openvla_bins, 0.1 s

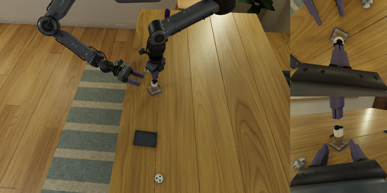R -29 -96 1122, 93 37 -2, -29 69 -66, 60. L 53 -110 1054, 0 58 82, 73 -56 39, 2. Base. Camera 918, 0 -58 -81

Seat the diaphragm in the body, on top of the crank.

128 128 128 128 128 128 162 128 129 130 128 128 128 16 128 128 128
